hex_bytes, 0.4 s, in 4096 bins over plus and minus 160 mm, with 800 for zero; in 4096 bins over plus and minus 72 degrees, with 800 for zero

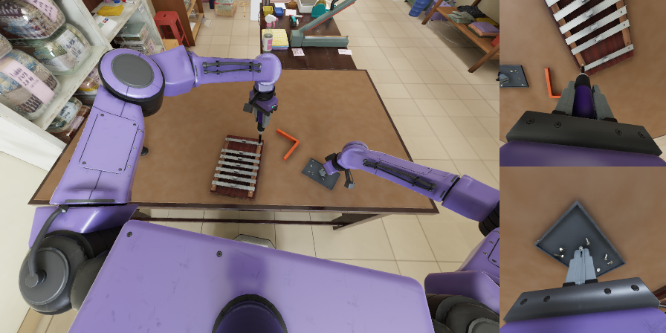R 331 680 342, -9 98 19, -92 0 -40, 2. L 47 502 480, 1 100 2, -69 -1 72, 31. Base. Camera 698, 0 88 48, 100 0 0

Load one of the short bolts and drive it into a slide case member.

7F380C7C7804801815FF583A8077EF83B7E1791C70800800800
